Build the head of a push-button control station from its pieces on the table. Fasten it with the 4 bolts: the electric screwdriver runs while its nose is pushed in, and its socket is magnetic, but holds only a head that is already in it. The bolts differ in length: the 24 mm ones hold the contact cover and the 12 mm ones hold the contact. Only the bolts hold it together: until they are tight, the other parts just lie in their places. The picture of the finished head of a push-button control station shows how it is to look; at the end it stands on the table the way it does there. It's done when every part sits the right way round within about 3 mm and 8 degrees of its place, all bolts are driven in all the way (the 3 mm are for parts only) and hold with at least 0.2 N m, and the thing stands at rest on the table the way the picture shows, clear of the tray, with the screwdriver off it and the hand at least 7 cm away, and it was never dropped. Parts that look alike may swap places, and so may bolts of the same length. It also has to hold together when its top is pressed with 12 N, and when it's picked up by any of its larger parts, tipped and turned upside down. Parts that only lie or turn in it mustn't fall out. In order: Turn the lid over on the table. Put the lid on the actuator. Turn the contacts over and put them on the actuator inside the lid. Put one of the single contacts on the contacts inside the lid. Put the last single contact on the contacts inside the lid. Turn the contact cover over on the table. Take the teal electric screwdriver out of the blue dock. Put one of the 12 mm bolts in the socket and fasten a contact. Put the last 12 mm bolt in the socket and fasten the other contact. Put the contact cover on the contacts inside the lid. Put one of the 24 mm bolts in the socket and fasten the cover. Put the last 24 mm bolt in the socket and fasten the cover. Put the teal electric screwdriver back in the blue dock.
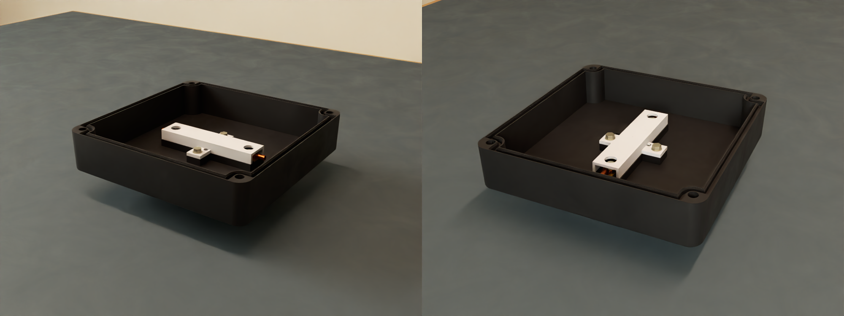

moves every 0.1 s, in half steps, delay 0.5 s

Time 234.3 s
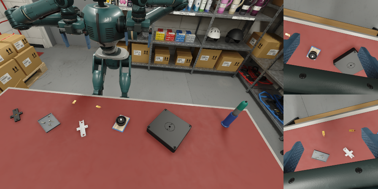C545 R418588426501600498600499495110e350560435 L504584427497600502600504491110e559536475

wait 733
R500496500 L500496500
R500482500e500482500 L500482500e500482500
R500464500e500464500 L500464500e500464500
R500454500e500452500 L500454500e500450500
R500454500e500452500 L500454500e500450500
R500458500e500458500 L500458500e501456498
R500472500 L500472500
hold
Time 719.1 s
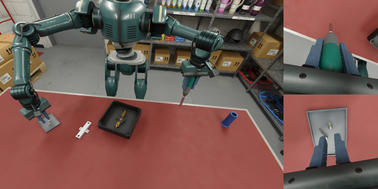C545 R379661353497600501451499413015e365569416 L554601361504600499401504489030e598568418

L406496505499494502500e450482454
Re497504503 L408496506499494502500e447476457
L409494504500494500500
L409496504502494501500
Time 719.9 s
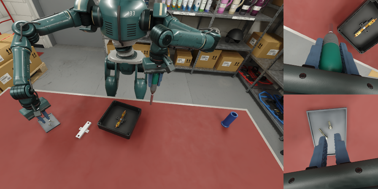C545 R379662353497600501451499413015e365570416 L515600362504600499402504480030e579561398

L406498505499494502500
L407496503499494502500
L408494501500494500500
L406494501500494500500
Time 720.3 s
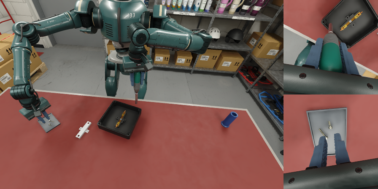C545 R379661353497600501451499413015e365569416 L495599363505600500403504476030e563559390

L403494502500494500500
L405494502497494501500
L411494503497494501500
L431500503
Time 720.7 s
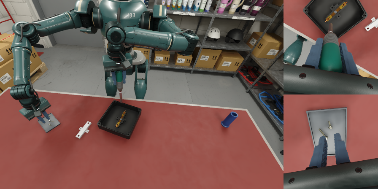C545 R379661353497600501451499413015e365569416 L476599363504600500404504472030e546558385

L456508501500498500500
L478516499
L494518499
L500514500
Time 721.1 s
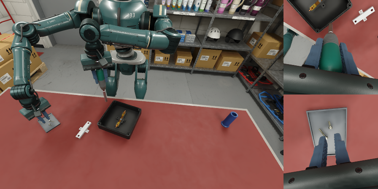C545 R379661353497600501451499413015e365569416 L456598363504600500406504467030e527556385

hold
hold
hold
hold
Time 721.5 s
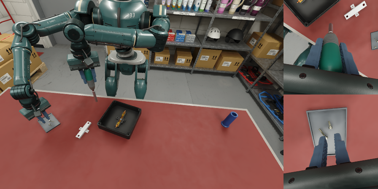C545 R379661353497600501451499413015e365569416 L447601364504600500406504466030e520557386

hold
hold
hold
hold
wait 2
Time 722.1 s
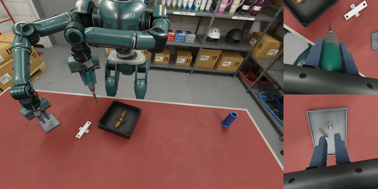C545 R379661353497600501451499413015e365569416 L447602364504600500406504466030e521557386

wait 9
R503502497500500500503
R508508492
R516516487498498499493
R524524484
R525528487499498497500
R516526489
R507520494
R503516497
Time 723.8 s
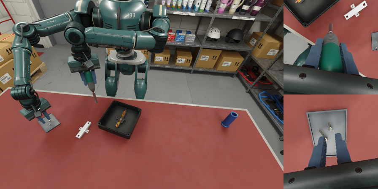C545 R380662352497600501451499413018e367570415 L447602364504600500406504466030e521557386

R500512500
hold
hold
R500500500500500500489
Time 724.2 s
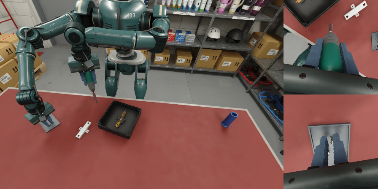C545 R384668350498600500452499412011e371574412 L447602364504600500406504466030e521557386

hold
hold
hold
hold
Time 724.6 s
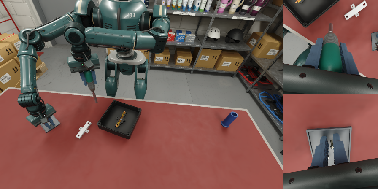C545 R385670350498600500452499412011e371575412 L447602364504600500406504466030e521557386

hold
hold
hold
hold
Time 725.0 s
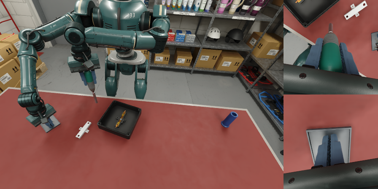C545 R385670350498600500452499412003e371575412 L447602364504600500406504466030e521557386

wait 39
R500496500
R499488502
R499476502
R502462501501502498500
R509454500504510495500
R523464501507526488500
R537478505511542479500
R547486507515556471500
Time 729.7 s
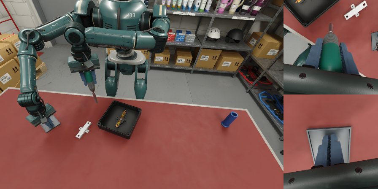C545 R385668350498600500452499412003e370574412 L447602363504600500406504466030e521557386

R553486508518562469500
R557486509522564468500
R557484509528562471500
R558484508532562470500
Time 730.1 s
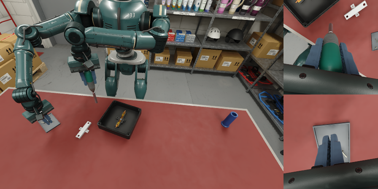C545 R388661350504600503441505419003e369571413 L448602364504600500406504466030e521557386

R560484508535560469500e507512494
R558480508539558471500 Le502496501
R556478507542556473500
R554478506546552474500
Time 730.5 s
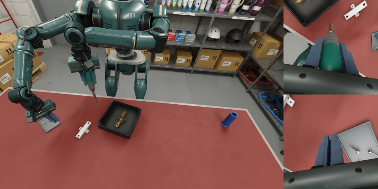C545 R399657351529595510416530454003e369574413 L447602364504600500406504466030e521557386

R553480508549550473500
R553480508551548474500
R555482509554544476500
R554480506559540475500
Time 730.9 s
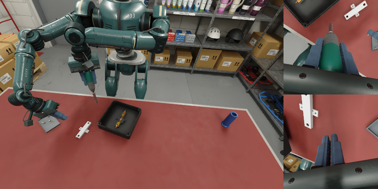C545 R411653352554583516416554503003e371576412 L447602364504600500406504466030e521557386

R552478505561538474500
R551478507563536475500
R549478508562530477500
R548478505560526478500
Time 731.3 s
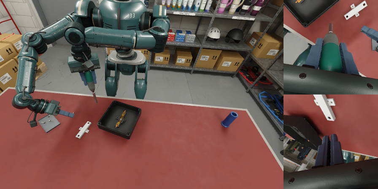C545 R422649353574564520436557552003e373581412 L447602364504600500406504466030e521557386

R544482504554520480500
R544490504541514485500
R543498506524508491500
R537502505511504496500
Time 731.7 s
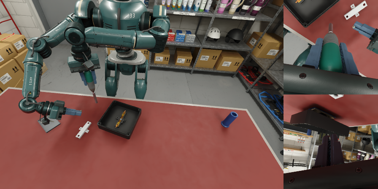C545 R432645354589540521464534587003e377587411 L447602364504600500406504466030e521557386

R528506506
R515504505
hold
hold
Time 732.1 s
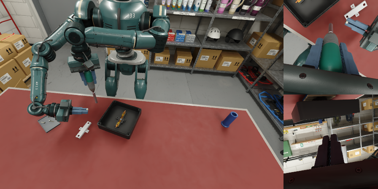C545 R442642355596522520478505597003e380591410 L447602364504600500406504466030e521557386

hold
R500500500
hold
hold
